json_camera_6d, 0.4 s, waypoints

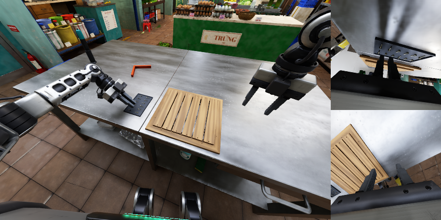R 295 -13 363, 0 66 75, 77 47 -42, 54. L -164 -31 557, 70 61 37, 28 -72 64, 12. Base. Head 4 48. Camera 1193, 0 -66 -75
{"right": {"position": [0.295, -0.013, 0.363], "rotation": [0.632, -0.580, 0.513, 0.775, 0.471, -0.422], "gripper": 0.054}, "left": {"position": [-0.164, -0.031, 0.557], "rotation": [-0.655, 0.341, 0.675, 0.283, -0.718, 0.637], "gripper": 0.012}, "base": [0.000, 0.000, 0.000], "head": [0.077, 0.844]}

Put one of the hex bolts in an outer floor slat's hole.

{"right": {"position": [0.295, -0.013, 0.363], "rotation": [0.632, -0.580, 0.513, 0.775, 0.471, -0.422], "gripper": 0.054}, "left": {"position": [-0.142, -0.019, 0.563], "rotation": [-0.655, 0.341, 0.675, 0.283, -0.718, 0.637], "gripper": 0.012}, "base": [0.000, 0.000, 0.000], "head": [0.074, 0.844]}
